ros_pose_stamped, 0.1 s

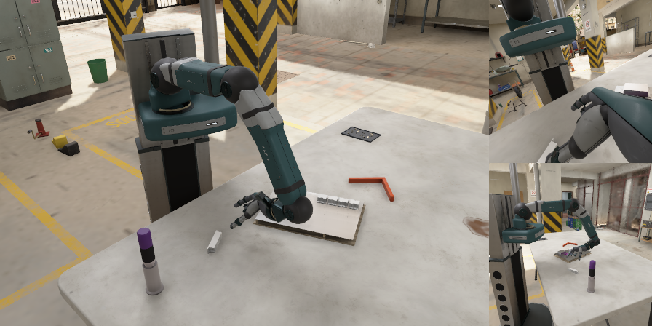R 382 104 86, -34 -76 -56, -92 40 0, 62, tips 16 -5 124, 15 100 125, 7 43 74. Base. Camera 1366 -170 815, -84 26 -48, 32 95 -4
pose: {position: {x: 0.3824, y: 0.1035, z: 0.0864}, orientation: {x: 0.484, y: -0.738, z: 0.256, w: 0.395}}
gripper: {position: 0.0616}
thumb: {thumb_x: 0.0158, thumb_y: -0.0052, thumb_z: 0.1241}
index: {index_x: 0.0153, index_y: 0.0995, index_z: 0.1250}
middle: {middle_x: 0.0065, middle_y: 0.0433, middle_z: 0.0739}
base: {forward: 0.0000, left: 0.0000, turn_left: 0.000}

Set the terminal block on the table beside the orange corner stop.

pose: {position: {x: 0.3855, y: 0.0906, z: 0.0858}, orientation: {x: 0.471, y: -0.748, z: 0.246, w: 0.399}}
thumb: {thumb_x: 0.0157, thumb_y: -0.0049, thumb_z: 0.1244}
index: {index_x: 0.0153, index_y: 0.0989, index_z: 0.1254}
middle: {middle_x: 0.0066, middle_y: 0.0433, middle_z: 0.0737}
base: {forward: 0.0002, left: 0.0000, turn_left: -0.103}
